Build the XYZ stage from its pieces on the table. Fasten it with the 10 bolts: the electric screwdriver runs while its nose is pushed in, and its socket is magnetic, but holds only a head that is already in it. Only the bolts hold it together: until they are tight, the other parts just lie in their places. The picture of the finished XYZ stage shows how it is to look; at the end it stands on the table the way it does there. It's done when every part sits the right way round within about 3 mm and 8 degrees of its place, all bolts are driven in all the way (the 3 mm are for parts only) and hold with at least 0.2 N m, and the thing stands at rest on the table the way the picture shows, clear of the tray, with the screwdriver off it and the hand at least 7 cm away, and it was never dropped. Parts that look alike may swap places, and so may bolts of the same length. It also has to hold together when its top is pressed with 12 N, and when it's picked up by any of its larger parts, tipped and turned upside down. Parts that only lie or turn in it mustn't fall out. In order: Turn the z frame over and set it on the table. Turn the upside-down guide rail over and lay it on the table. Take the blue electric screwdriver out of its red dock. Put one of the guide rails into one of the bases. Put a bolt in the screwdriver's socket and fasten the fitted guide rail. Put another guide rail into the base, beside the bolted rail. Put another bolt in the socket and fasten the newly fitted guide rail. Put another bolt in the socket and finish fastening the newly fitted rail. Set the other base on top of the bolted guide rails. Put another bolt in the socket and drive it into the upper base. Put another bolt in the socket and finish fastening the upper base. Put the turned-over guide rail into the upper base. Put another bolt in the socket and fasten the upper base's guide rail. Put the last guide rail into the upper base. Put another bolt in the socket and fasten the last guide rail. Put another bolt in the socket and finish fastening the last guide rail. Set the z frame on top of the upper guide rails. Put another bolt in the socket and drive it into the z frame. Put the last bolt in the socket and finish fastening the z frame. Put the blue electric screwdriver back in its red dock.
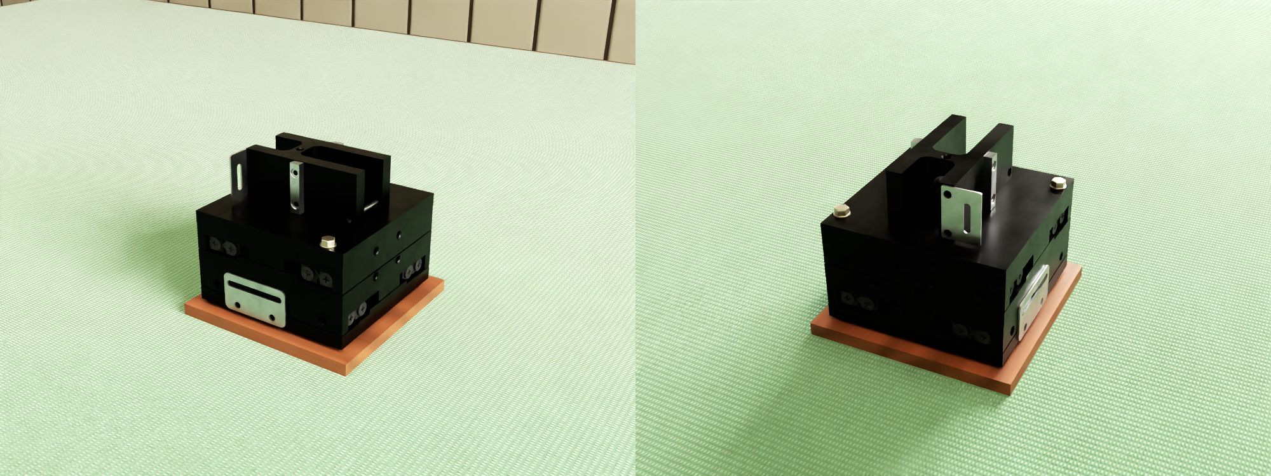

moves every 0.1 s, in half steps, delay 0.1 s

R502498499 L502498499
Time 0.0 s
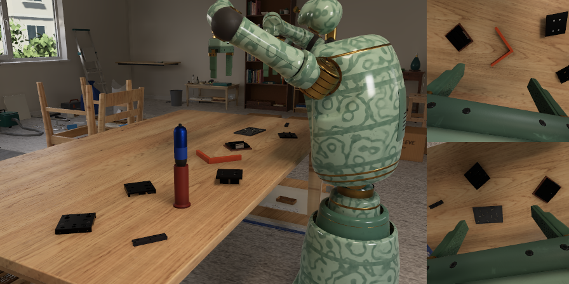C514 R561535683501600500454500411110e616502724 L505530602500600499454499411110e508488531

hold
hold
R500500500
L500500500
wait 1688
L501500502503500501500
L496502506505498502500
L491504512506498504500
L489504517508496506500e500500500
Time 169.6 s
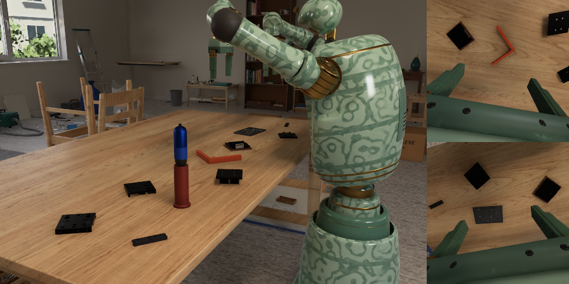C514 R561535683501600500454500411110e616502724 L505530603498600502454501411110e508488531

L485504524513496508500
L480504528518496509500e498504494
L475504532521496512500
L471502538524496513500e498506494
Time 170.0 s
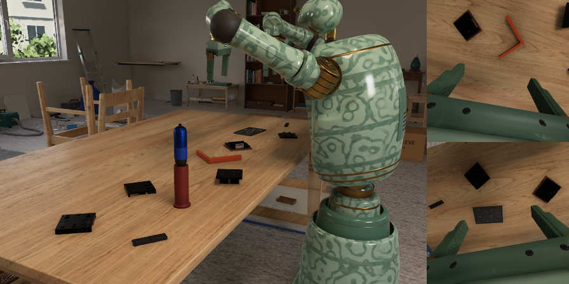C514 R561535683501600500454500411110e616502724 L501531609493599511457507410110e508489531

L467500545527498516500e498508494
L461496552530500519500e498508494
L458490555535502522500e495512493
L457482560538504525500e495512491
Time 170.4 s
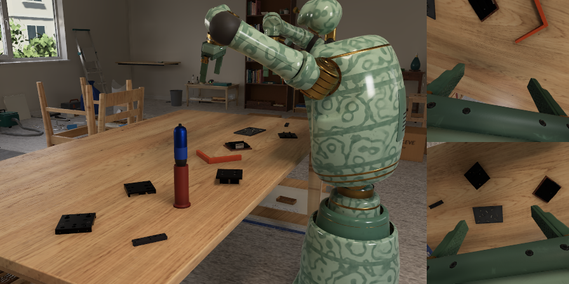C514 R561535683500600500454500411110e616502724 L494531619481594530456519412110e507490530

L458474561540508528500e495514491
R502500499 L459464565544512533500e495514491
L462456566544518535500e494516489
L470442566546522539500e496516489
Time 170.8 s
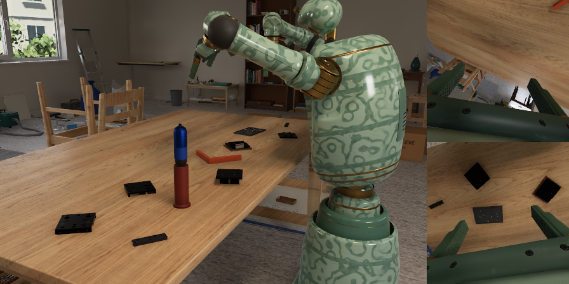C514 R561535683501600500454500411110e616502724 L485526632467576556445533423110e506493529

L481436562545526544500e494518489
L493430560546532547500e493520487
L513420555546540552500e495516487
L535426545542544553500e494522489
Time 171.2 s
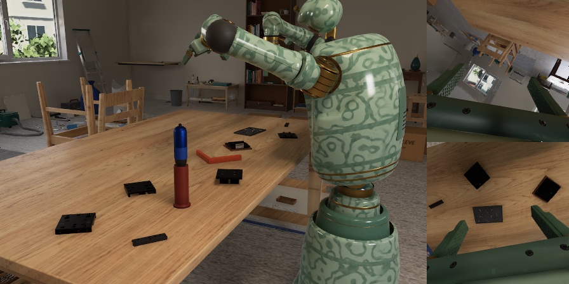C514 R561535683501600500454500411110e617501724 L482512645463543583421532448110e505496528

L553428536539548556500e496522489
Re500502500 L568438525536552561500e495522487
L565442505528550579500
L565442486523546596500
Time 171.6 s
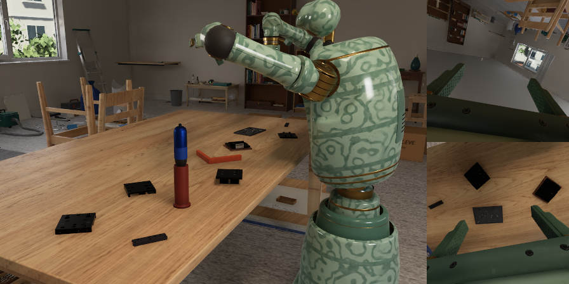C514 R560535683501600500454500411110e616503724 L492499652485508599401502485110e504500526

L575452472522546598500
L585468466519548595500e507502476
L593490457514550593500
L591518447509550592500
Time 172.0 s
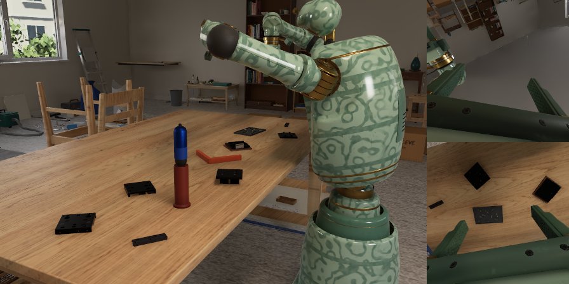C514 R561535683501600500454500411110e616502724 L508491646518495598422438511110e506499521

L581540440504550590500e505504477
Re500500500 L564562435497550588500e503506480
L545576429489548584500
L525592426484544580500e506504481
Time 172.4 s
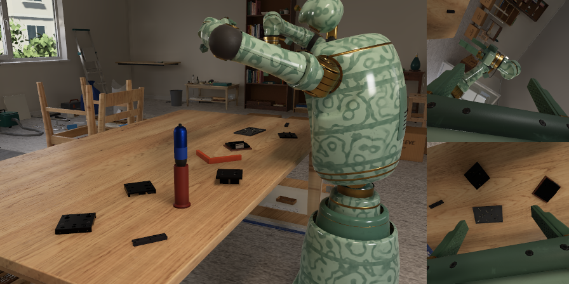C514 R561535683500600500454500411110e617501724 L524500633549516586482406528110e507500516

L505590424482540574500
L492592416477538572500e507504483
L476588413473536567500
L460580417468530560500e506502487
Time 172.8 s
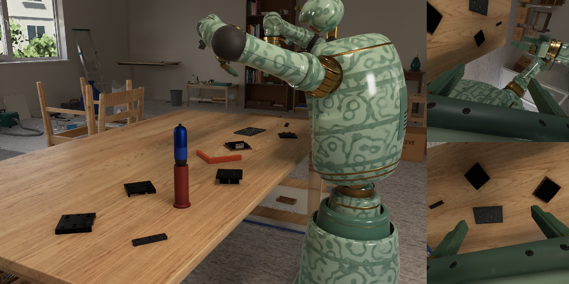C514 R561535683500600500454500411110e617501724 L524519617551554566540416538110e509500511

L451568415466524554500
L449558414466520548500e506502487
L447546417467516544500e505504490
L445538422466512537500
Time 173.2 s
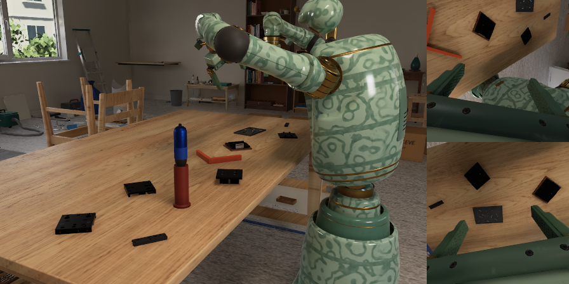C514 R561535683500600500454500411110e616502724 L514533600535583543572447544110e511501508

L448528425467508533500e506498492
L451518428468506530500e504502492
L458512434471504525500
L463508443474500522500e504500492
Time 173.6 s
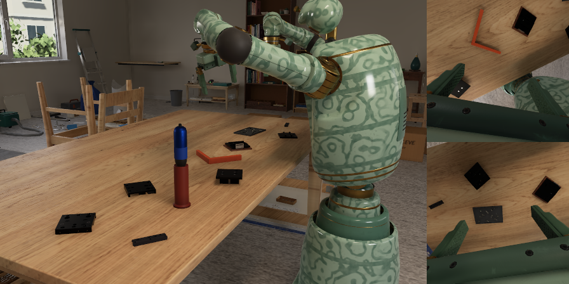C514 R561535683500600500454500411110e616502724 L503538585516596522584475548110e512502505

L468504450479498518500
L473502454482498515500e504502494
L478500461483498512500
L480498469486498509500e501504497
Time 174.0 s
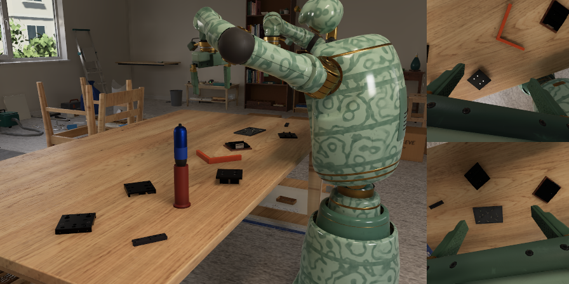C514 R561536683500600500454500411110e616502724 L496540574504600508585492552110e513502503

L488494477489496506500
L495498480491496505500
L496498489
hold
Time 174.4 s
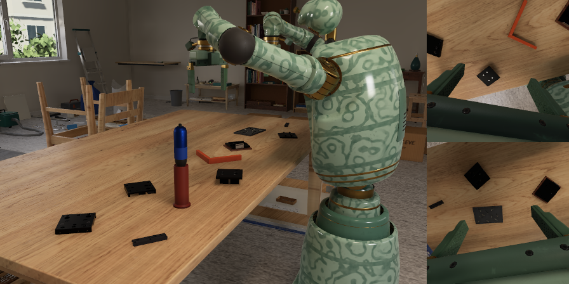C514 R561535683500600500454500411110e616502724 L494539570500600501584500554110e513502503

hold
hold
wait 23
B499500500
B491500500
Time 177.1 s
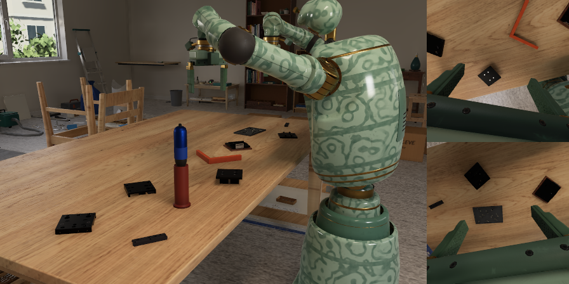C514 R561535683501600500454500411110e616502724 L493539570500600500584500554110e514502502

B478500500
L507496495 B468500500
B470500499
B482500499
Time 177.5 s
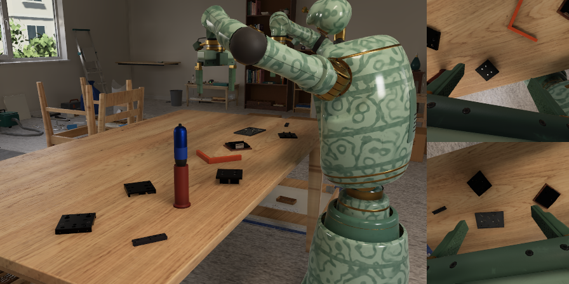C514 R570535678500600500454500411110e623502721 L502539565500600501584500554110e521502499

hold
hold
hold
hold
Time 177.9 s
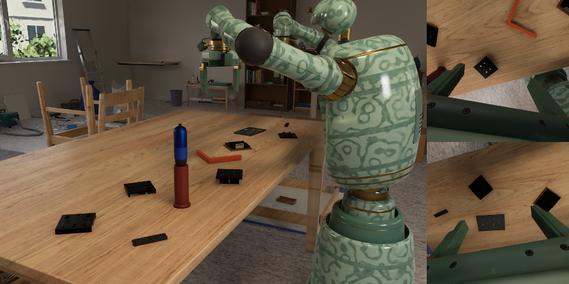C514 R572536678501600500454500411110e627502719 L504539564500600500584500554110e524502497

hold
hold
hold
hold
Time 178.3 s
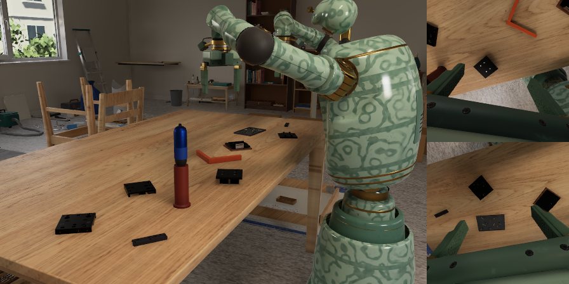C514 R572535677501600500454500411110e627502719 L504539564500600500584500554110e524502497

hold
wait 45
L501502497500502500500
L504510492500506500500
L505524485500510500500
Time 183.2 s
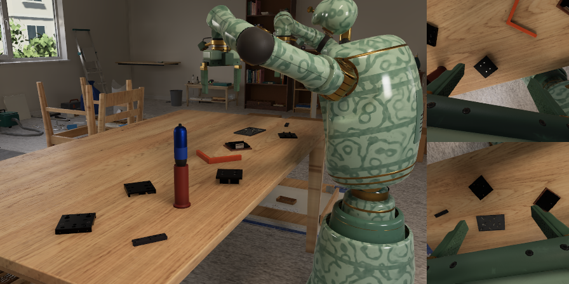C514 R572535677501600500454500411110e627502719 L504539564500600500585500553110e524502497

L506540475500518500500
L507556466500524500500
L510570456500530500500
L512578449500536500500
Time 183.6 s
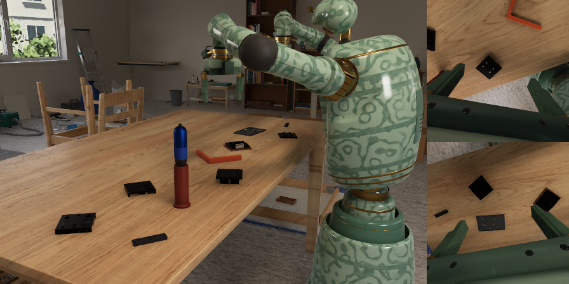C514 R572535677500600500454500411110e627502719 L505547559500600500590500543110e526507492

L511582447500538500500
L513582447500538500497
L514578449500536500500
L512570451500534500500
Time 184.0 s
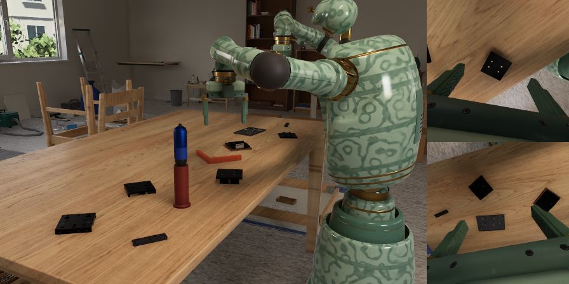C514 R572535677501600500454500411110e627502719 L508564549500600500599500517107e533517481

L511562460500530500500
L509550471501522502500
L508534480500514500500
L504518488500508500500
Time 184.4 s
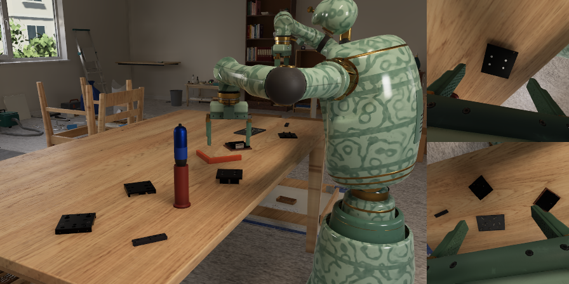C514 R572535677501600500454500411110e627502719 L510578541500600501600500496107e541524475

L502506495500504500500
hold
hold
hold
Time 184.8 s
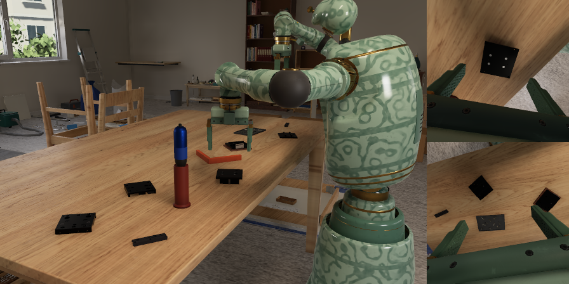C514 R572535677501600500454500411110e627502719 L510580539500600501600500492107e542525473

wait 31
L500500500500500500503
L500508500
L503520501498500501493
L504536501
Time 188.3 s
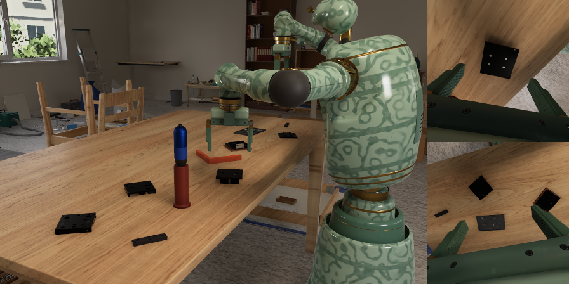C514 R572535677500600500454500411110e627502719 L510581539500600500600500492110e542525474

L504548499500500500495
L504554499
L504554499
L503548501
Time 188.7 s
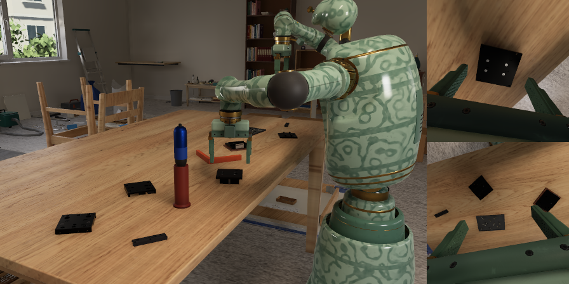C514 R572535677501600500454500411110e627502719 L511592539500600500600500492100e541526474

L502540499
L500530500501500502500
L500522500
L500514500
